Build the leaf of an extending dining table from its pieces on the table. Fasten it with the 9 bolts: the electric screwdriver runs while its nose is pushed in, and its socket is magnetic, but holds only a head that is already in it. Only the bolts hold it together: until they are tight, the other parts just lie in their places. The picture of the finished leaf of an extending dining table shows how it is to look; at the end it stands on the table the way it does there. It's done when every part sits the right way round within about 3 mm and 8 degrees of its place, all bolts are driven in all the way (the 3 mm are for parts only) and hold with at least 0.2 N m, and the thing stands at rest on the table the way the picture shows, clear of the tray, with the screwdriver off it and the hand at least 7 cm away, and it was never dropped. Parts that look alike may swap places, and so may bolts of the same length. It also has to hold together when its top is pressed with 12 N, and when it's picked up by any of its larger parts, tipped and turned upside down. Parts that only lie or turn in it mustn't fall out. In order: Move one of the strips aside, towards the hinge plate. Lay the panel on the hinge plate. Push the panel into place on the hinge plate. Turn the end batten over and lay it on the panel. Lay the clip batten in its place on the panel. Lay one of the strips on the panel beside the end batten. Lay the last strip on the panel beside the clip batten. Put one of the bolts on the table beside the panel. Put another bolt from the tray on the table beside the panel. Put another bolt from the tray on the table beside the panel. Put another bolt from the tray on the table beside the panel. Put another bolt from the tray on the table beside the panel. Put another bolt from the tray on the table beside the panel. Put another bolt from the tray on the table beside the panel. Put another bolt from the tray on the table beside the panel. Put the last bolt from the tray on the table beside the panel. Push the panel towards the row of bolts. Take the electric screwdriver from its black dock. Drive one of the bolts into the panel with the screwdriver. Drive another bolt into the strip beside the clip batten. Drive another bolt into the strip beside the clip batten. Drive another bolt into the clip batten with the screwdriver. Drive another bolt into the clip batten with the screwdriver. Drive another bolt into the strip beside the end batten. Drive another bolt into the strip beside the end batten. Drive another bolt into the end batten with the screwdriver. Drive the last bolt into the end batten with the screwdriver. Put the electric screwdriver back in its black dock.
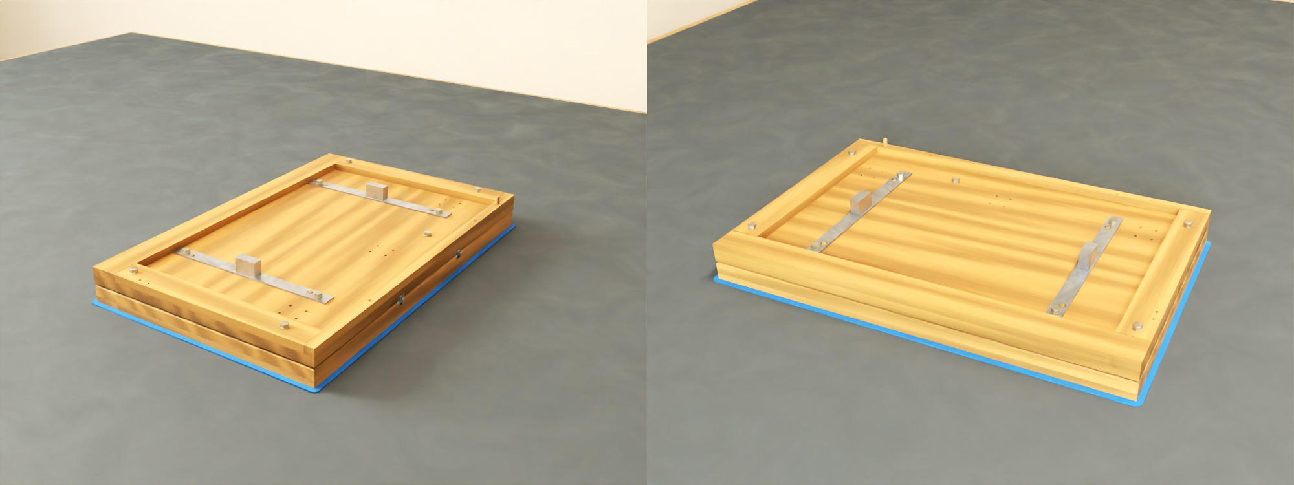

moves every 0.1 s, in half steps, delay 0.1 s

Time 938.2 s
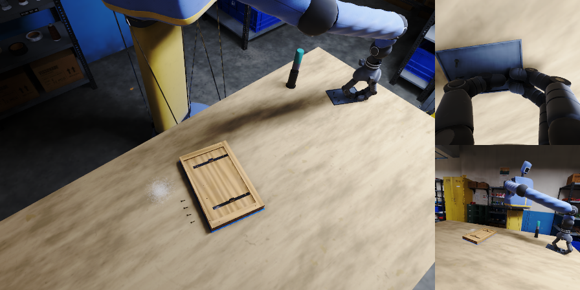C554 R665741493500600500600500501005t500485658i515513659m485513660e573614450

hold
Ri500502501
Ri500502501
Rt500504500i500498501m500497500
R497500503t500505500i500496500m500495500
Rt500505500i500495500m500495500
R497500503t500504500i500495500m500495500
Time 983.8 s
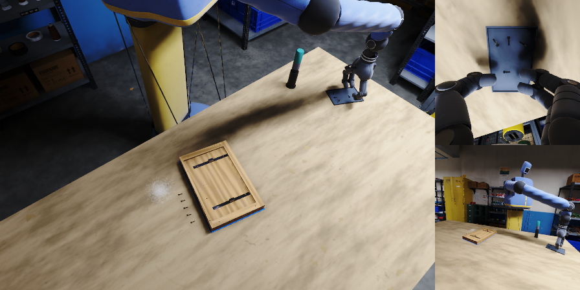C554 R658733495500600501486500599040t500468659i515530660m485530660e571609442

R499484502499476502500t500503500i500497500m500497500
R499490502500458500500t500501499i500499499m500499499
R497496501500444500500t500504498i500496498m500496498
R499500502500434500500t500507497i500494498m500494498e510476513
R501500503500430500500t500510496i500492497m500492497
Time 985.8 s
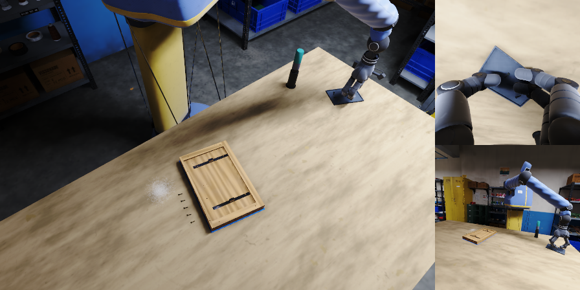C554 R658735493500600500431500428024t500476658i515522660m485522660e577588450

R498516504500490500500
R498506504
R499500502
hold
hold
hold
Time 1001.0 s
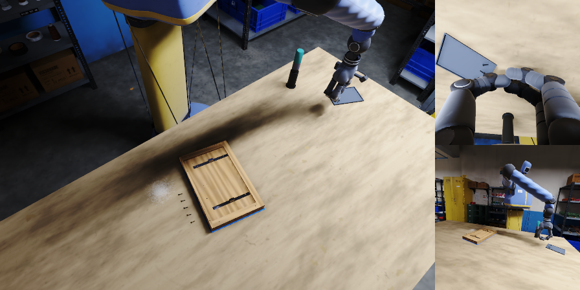C554 R629723474501600500424501434000t500494657i515506660m485504659e557580416

R414492446501514503500t500502499
R413492448501514503500i500497498e433492436
R413494449499514502500
R411494449499514502500
R412492447499514502500
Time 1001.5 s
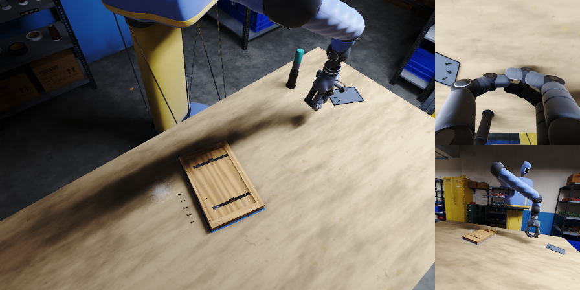C554 R606722460500600500417500445000t500494657i515505659m485504659e539577398

R411500449499514502500
R413498449499514502500e420498446
R415494448502512501500
R415492448502512501500
R413494449499514502500e404512450
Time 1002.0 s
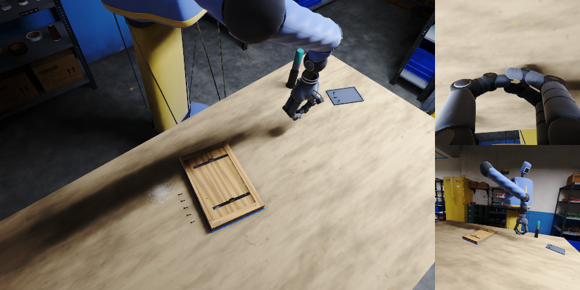C554 R581721444501600501410501456000t500494657i515505659m485504659e512576380

R413494449499514502500e395526451
R413496448499514502500
R414500446499514502500
R414504446499514502500
R414502446500514500500
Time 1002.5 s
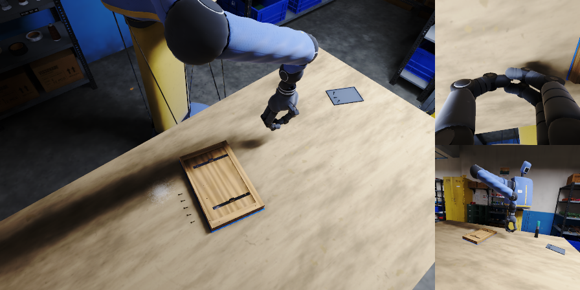C554 R560721431500600500406500467000t500494657i515505659m485504659e490579370

R414500446500514500500
R415498448499514502500e381522480
R414500452499514502500
R414502452497514501500
R414500450497514501500
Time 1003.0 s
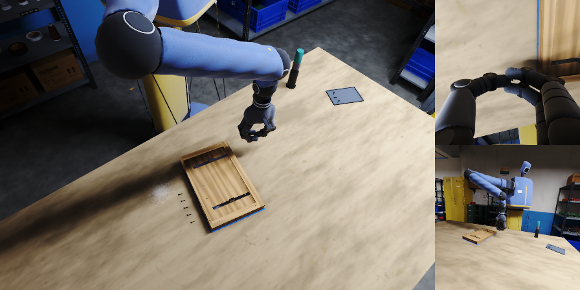C554 R537722417500600501402500479000t500494657i515505659m485504659e459583364

R414500450500514500500
R414500446500514500500
R413502443499512502500e381502512
R412502445499512502500
R413502448498514499500
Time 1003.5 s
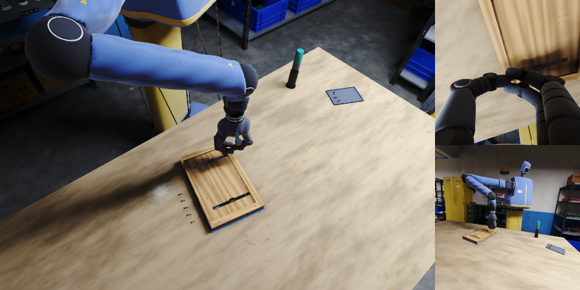C554 R512722401500600501400500493000t500494657i515505659m485504659e422584366

R414504450498514499500
R413502449500514500500
R414506450499514502500
R415506448497514501500e401510537
R417504449498514499500
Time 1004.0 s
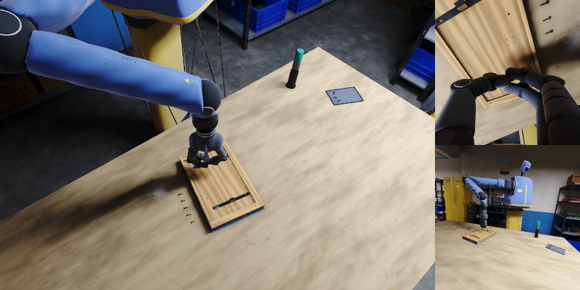C554 R492724388500600501400500504000t500494657i515505659m485504659e399585373

R416504451500514500500e407512542
R419504450500514500500
R427516455499512502500
R446534467497508501500e469504518
R468552483
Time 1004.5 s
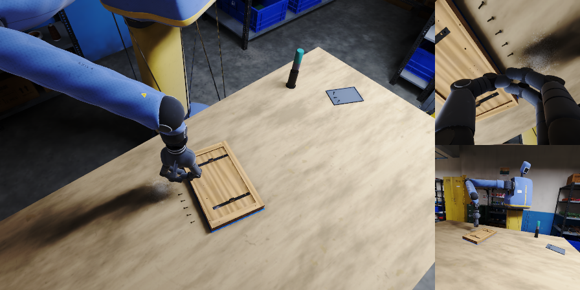C554 R469728374500600501401500517000t500494657i515505659m485504659e377587383

R485556494500502500500
R496546500
R498528504
R498512504
R498502504498500499500
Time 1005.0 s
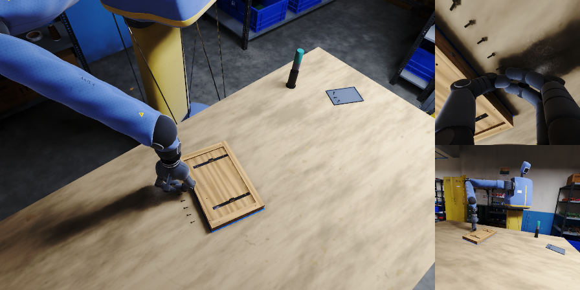C554 R466740372500600501402499518000t500494657i515505659m485504659e380588381

hold
hold
hold
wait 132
R500498504
R500500504
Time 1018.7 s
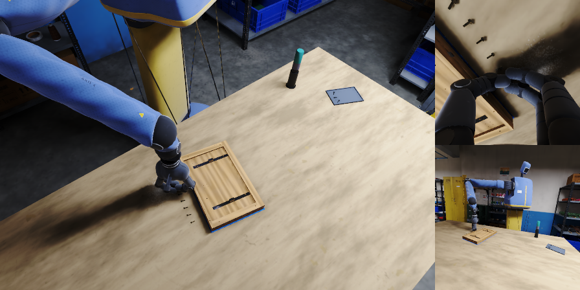C554 R466740372500600500402500518000t500494657i515505659m485504659e381588381

R500504504
R499504502
R499504502
R501502503
R500502504
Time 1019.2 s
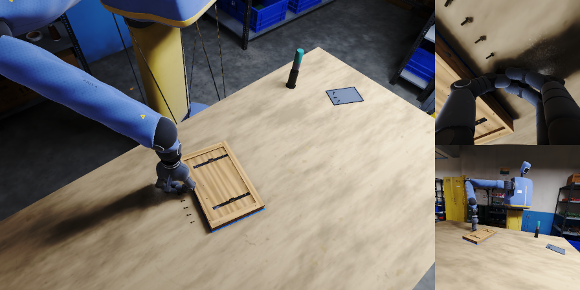C554 R467742372500600500402500518000t500494657i515505659m485504659e382588380

Rt500503499
R499496502t500503498i500497499m500498499
hold
Rt500502499m500499499
Ri500498499
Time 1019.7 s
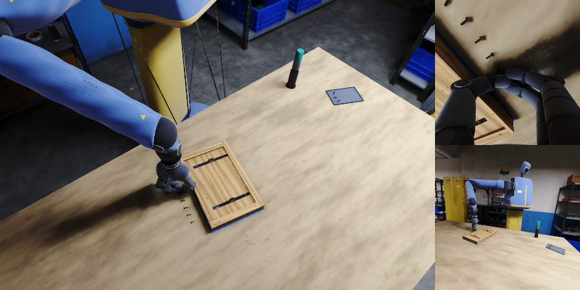C554 R467742372500600500402500518000t500495657i515505659m485504659e382588380

hold
hold
Ri500497499
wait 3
Rm500499500
hold
Ri500498499
